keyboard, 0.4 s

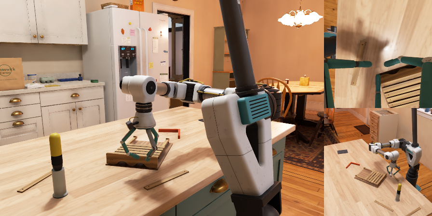R -69 392 877, -1 100 1, -46 -1 89, 37, tips 0 -25 168, 21 12 167, -21 13 168. Base. Camera 446, 0 20 98, 100 1 0

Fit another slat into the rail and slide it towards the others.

> d49 f35 s10 q8
